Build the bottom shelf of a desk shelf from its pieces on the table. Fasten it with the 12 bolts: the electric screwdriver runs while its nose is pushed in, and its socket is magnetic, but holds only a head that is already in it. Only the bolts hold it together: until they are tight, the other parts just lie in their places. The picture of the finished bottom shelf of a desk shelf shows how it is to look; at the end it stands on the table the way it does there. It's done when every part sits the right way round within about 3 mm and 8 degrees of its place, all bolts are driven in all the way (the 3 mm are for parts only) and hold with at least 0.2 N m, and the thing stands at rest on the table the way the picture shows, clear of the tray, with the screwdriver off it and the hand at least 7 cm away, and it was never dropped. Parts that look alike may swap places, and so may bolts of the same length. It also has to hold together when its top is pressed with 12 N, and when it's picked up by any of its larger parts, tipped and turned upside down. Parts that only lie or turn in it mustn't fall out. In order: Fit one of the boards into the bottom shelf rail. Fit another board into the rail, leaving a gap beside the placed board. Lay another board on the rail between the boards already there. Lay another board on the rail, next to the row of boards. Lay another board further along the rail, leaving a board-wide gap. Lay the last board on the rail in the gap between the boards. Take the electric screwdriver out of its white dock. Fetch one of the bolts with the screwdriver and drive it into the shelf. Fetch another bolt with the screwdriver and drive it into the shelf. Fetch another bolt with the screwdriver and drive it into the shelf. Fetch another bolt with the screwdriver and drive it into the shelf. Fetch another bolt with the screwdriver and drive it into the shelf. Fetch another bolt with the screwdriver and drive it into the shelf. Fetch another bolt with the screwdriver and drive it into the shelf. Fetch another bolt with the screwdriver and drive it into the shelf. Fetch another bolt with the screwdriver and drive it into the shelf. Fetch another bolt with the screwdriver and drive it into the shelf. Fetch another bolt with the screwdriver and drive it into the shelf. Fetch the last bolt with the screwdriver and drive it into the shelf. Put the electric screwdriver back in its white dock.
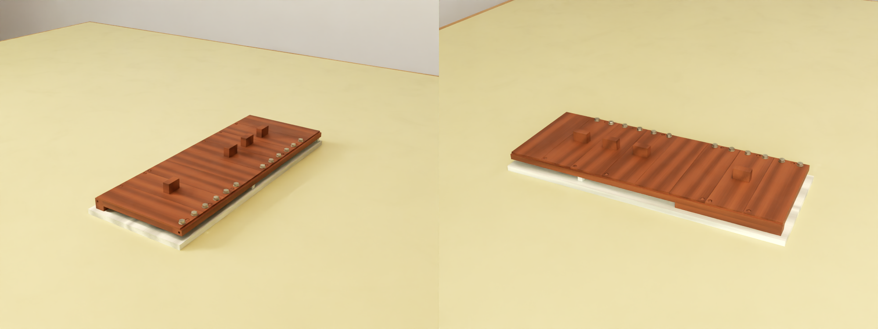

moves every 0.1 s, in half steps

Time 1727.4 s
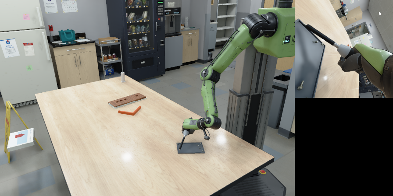C523 R552680543494581559409471530000t535564602i520538568m506537567r490534561e587599563

hold
Rr500510493
hold
hold
hold
Rm500509491
hold
hold
Rm499509490
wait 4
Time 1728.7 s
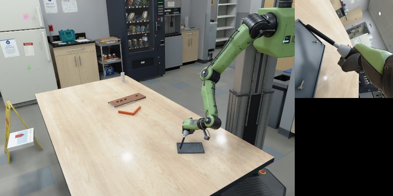C523 R552680543494581559409471530000t535564602i520538568m505537567r491534561e587599563

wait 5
Rm500509490
Rr499509492
hold
hold
Ri501507490
hold
hold
Rm501509491
hold
hold
Rr499510493
hold
hold
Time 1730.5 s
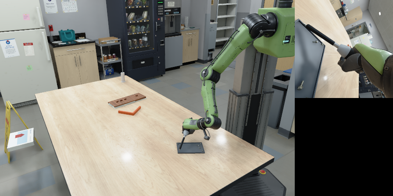C523 R552680543494581559409471530000t535564602i520538568m506537567r491534561e587599563

Rm500509490
hold
Rm499509490
hold
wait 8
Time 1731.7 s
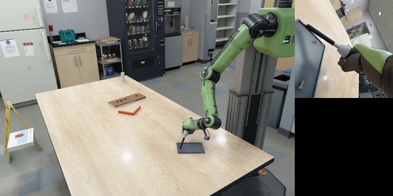C523 R552680543494581559409471530000t535564602i520538568m505537567r491534561e587599563

hold
Rm500509490
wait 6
Rm501509490
hold
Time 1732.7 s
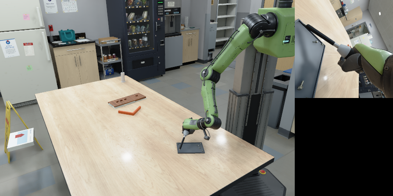C523 R552680543494581559409471530000t535564602i520538568m506537567r491534561e587599563

R502492499498500501500
R500482500500498503500i500507490
R500474500502498503500
R498474501502498503500m500509490
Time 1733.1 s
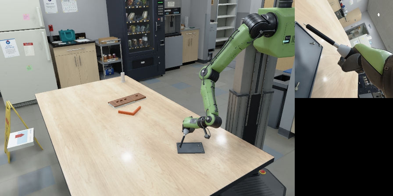C523 R552677543492580560409470528000t535564602i520538568m506537567r491534561e585597564

R500476500501498504500
R500476500500496503500
R495484491499492498500
R490494480497488492500
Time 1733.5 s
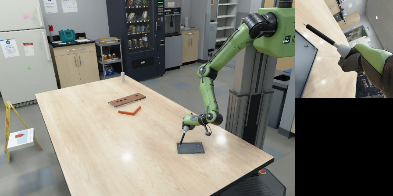C523 R551672543489579560409468526000t535564602i520538568m506537567r491534561e583595566

R484502467493480488500m499509490
R482506458492472483500i501507490r499509492
R482506454492468483500
R485504451492468483500
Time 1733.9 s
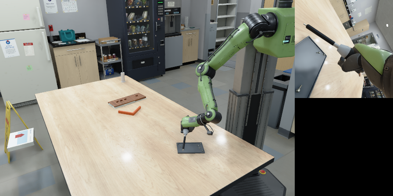C523 R547673535487583554403479508000t535564602i520538568m505537567r490534561e580593566

R486504453492468483500
R489504453493466485500
R491506456495466484500
R492504458496466485500m500509491
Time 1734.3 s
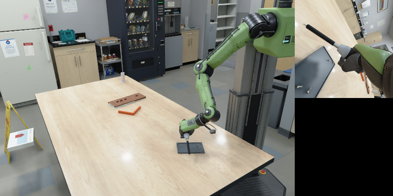C523 R544674526484586548401489488000t535564602i520538568m505537567r490534561e577590565

R494504459497466487500
R496502460496464488500i502506490
R496502460496464488500
R498504461497464490500m501509490
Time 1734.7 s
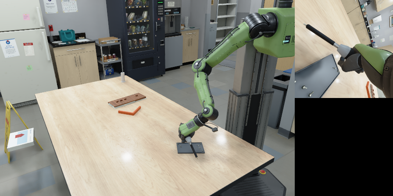C523 R542675516480589542408498460000t535564602i520538568m505537567r490534561e574587565

R500504464497464490500
R501502466498464491500
R501500466498464491500
R503500468499464493500i501507490
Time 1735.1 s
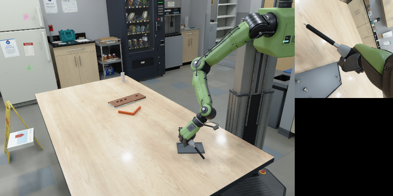C523 R542676508476590536422504438000t535564602i521538568m506537567r490534561e572585565

R504500469498464494500r499510493
R504500469498464494500i500507490m500509491
R505500471499462496500
R505498474499462496500
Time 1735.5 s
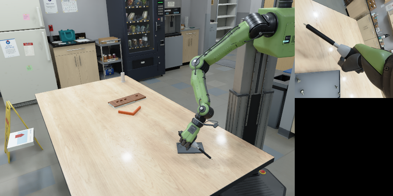C523 R542677501471591529442507419000t535564602i520538568m506537567r490534561e571583564

R506498475498464497500m499509490
R506498475498464497500
R509498475496462498500
R509496475497462500500
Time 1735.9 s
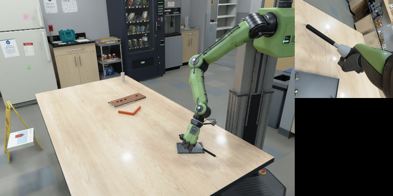C523 R543677496466592520466507406000t535564602i520538568m505537567r490534561e569581564

R508496478497464500500
R510496480496464501500
R510494480496464501500
R508494481494462502500
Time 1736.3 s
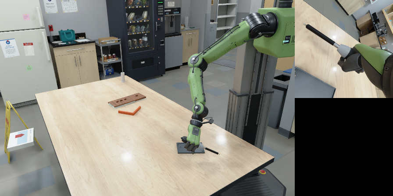C523 R545676490461592508492505400000t535564602i520538568m505537567r490534561e568580564

R508494481494462502500m500509490
R509492483492464503500
R511492484492464503500r500510492
R510492487492464506500i501506490
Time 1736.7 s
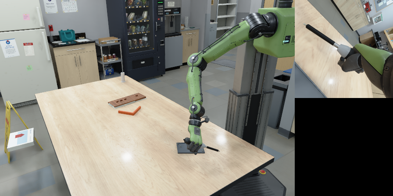C523 R546675486459591493519501402000t535564602i520538568m505537567r491534561e567579564

R510490487492464506500
R512488486489466506500m501509490
R510488487489466506500
R510486487488466507500
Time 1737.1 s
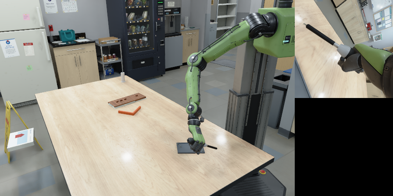C523 R548673482458588476544497410000t535564602i520538568m506537567r491534561e567578564

R511484489488466507500
R511482489486466508500
R511482491485468509500m500509490
R511482491485468509500r499510493
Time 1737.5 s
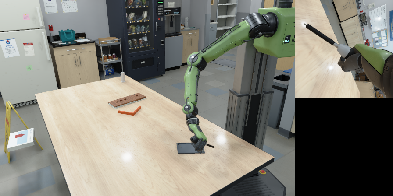C523 R550670479460582458565492424000t535564602i520538568m506537567r491534561e567578563

R512480493485468509500
R511480494485470509500
R511476491482470509500m499509490
R512476493480470510500
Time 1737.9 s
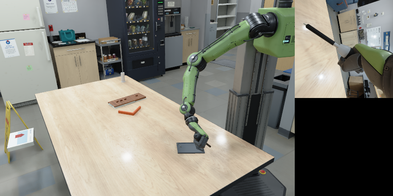C523 R553666476466572440581489442000t535564602i520538568m506537567r491534561e566578563

R514476495479472512500r498509492
R512474496477474510500
R512472496477474510500
R512470496476474511500
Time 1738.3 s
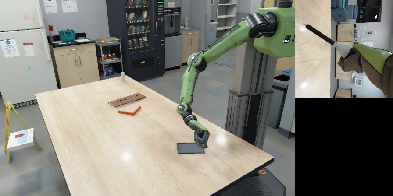C523 R555660474475558423591488461000t535564602i520538568m505537567r490534561e567578562

R514470495474476512500
R513470497474478512500
R512468499474478512500m500509490
R512466499473480511500r500510493
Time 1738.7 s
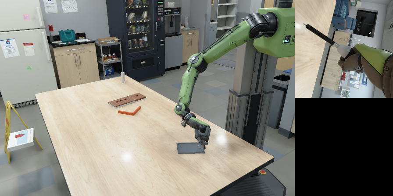C523 R558653473485540410598491480000t535564602i520538568m505537567r490534561e567579561

R513464497470480511500
R514464499470482511500i502507490
R513464500470484511500m501509490
R513464500470484511500
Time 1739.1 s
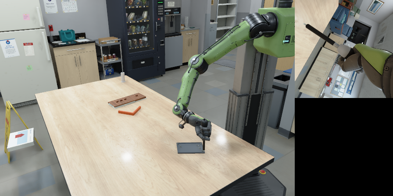C523 R561645472495518402600496494000t535564602i520538568m505537567r491534561e568581559

R511468501473488511500
R508474501479490509500
R506486501488494504500i501507490
hold
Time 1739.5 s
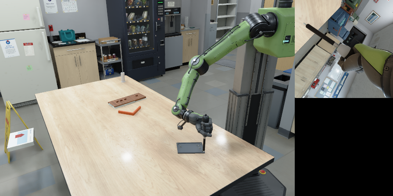C523 R563639473502502400600502502000t535564602i521538568m506537567r491534561e568581558

Ri500507490m499509490
R500498500
hold
hold
hold
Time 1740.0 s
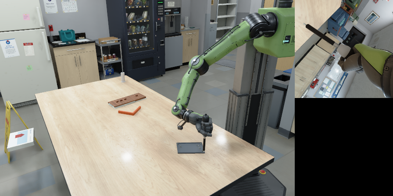C523 R563639473502502400600502502000t535564602i520538568m505537567r491534561e568581558

R502500499503500500500r498509492 B500500504
R511496491 B500500516
R528490478503496500500 B500500534
R549482465503494500500 B500500550
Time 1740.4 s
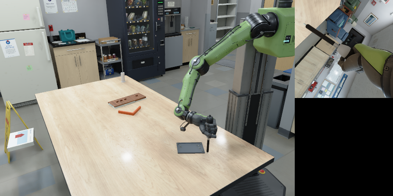C523 R571638466507503400600502507000t535564602i520538568m505537567r490534561e569581554

R557478463503494500500 B500500562
R552478472501494502500 B500500568
R538482483501496502500m501509491r500510493 B500500569
R519490495 B500500564
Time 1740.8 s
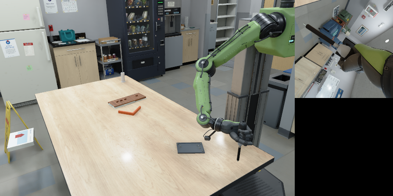C523 R600634446527503404596503527000t535564602i520538568m505537567r490534561e573578534

R498500504 B500500554
R476508508502502499500 B500500540
R459514512502504499500i501507490 B500500524
R443520514500506500500 B499500508
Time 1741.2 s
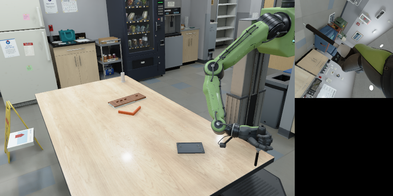C523 R618635437541503409591502541000t535564602i520538568m506537567r491534561e580579522

R438520518500506500500 B494500500
R449514516500506500500m500509490 B488500498
R469508512 B480500499
R486502508500502500500 B474500500
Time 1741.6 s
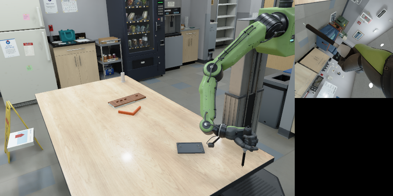C523 R605639444537503407593502537000t535564602i520538568m506537567r491534561e579581526

Rm499509491 B467500500
B461500500
R500500500 B454500500
B449500500
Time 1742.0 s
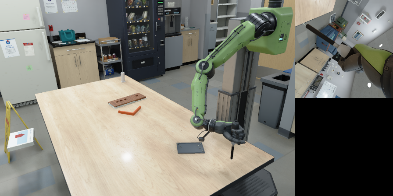C523 R597639457537503407593502537000t535564602i520538568m505537567r491534561e571581540

B444500500
B440500500
Rr498509493 B435500500
Rm500509490 B432500500
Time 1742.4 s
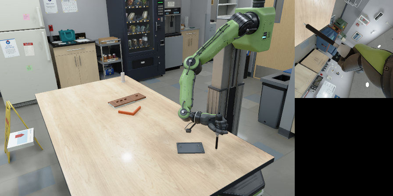C523 R584639479537503407593502537000t535564602i520538568m505537567r490534561e558581561

B429500500
B427500500
Ri502507490 B425500500
B425500500
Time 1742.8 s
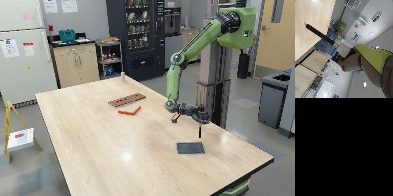C523 R568639506537503407593502537000t535564602i520538568m505537567r490534561e542581588

Rr500510492 B425500501
B426500501
B427500500
Ri501507490 B428500500
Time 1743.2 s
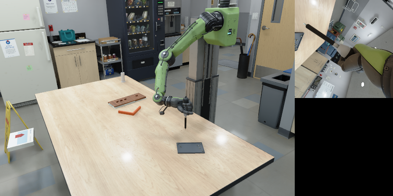C523 R554639529537503407593502537000t535564602i521538568m505537567r491534561e526581614

B430500500
B434500500
Rm501509490 B438500500
B443500500
